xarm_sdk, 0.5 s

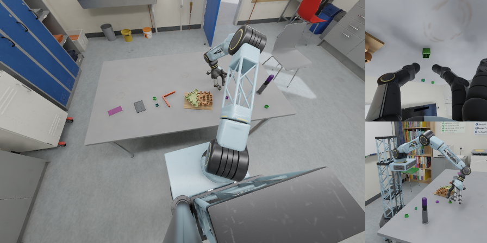R 709 -373 57, -44 -38 -81, 58 -81 7, 29, tips 0 -27 176, 30 125 157, 0 25 178, -30 125 157. Base. Camera 3 186 878, 47 -13 -88, -26 -96 0
arm.set_servo_cartesian([709.3, -372.7, 56.7, 174.9, 35.2, 32.7])
arm.set_gripper_position(162)
arm.move_thumb(0.0, -27.1, 175.7)
arm.move_index(30.3, 124.9, 156.9)
arm.move_middle(0.0, 25.2, 177.9)
arm.move_ring(-30.3, 125.0, 156.6)
base.move(0.0, 0.0, 0.0)

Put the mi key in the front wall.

arm.set_servo_cartesian([694.6, -381.9, 58.4, 175.8, 4.1, 33.3])
arm.set_gripper_position(161)
arm.move_thumb(0.0, -27.3, 175.7)
arm.move_index(30.3, 124.1, 157.9)
arm.move_middle(0.0, 24.8, 177.8)
arm.move_ring(-30.3, 124.9, 156.7)
